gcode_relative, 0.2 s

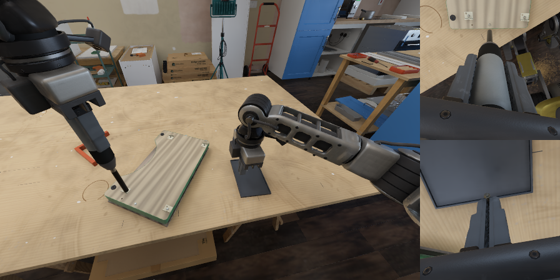R 438 -72 59, 0 0 -100, -97 -24 0, 2. L 317 218 275, 1 -1 -100, -50 -87 0, 32. Base. Head 4 42. Camera 124 6 459, 74 5 -67, 7 -100 0

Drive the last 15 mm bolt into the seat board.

T1 G91 G1 X0.7 Y4.2 Z10.5 A2.4 B-2.1 C5.2 S0.4
T2 G91 G1 X8.8 Y-8.7 Z8.2 A0.0 B0.0 C0.0 S0.0
